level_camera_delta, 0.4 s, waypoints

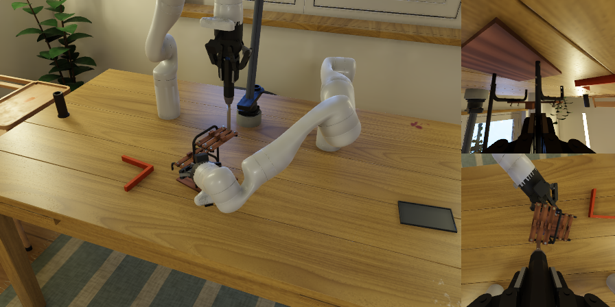R -9 445 1045, -1 100 -1, -89 0 45, 30. L -110 718 977, -30 42 86, -95 -1 -32, 6. Camera 814, 0 57 82, 100 1 0

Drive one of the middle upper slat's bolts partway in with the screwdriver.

R500508500500500500490 L501509500500500499494
